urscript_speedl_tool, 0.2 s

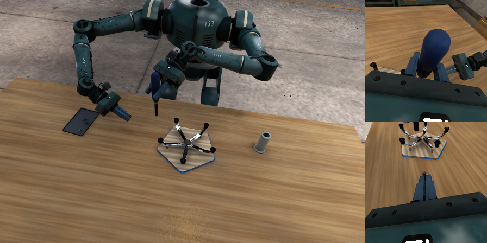R -184 733 698, 82 45 -35, -27 -23 -93, 3. L -73 566 663, -60 47 -65, -73 0 68, 31. Base. Camera 808, 5 73 68, 100 -6 0

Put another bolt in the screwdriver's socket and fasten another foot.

speedl(in_tool([0.112, -0.031, 0.193, -0.19, 0.88, 0.50]), a=5) # right
rq_move(255) # right
speedl(in_tool([0.000, 0.000, 0.000, 0.00, 0.00, 0.00]), a=5) # left
rq_move(254) # left
set_base([0.000, 0.000, 0.00])
